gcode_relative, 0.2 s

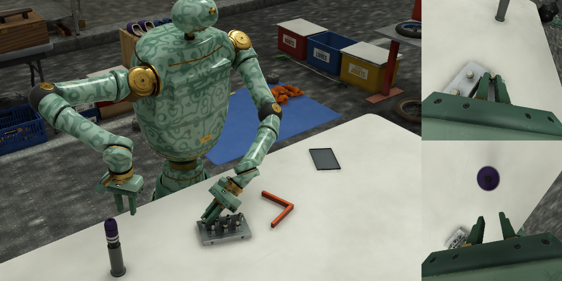R 327 -489 194, 1 0 -100, -90 -44 -1, 32. L 407 -239 50, -14 -76 -64, -98 17 2, 13. Base. Camera 1303 -1056 1132, -62 58 -54, 69 72 -1

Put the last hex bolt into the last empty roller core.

T2 G91 G1 X0.0 Y0.0 Z0.0 A0.0 B0.0 C0.0 S0.0
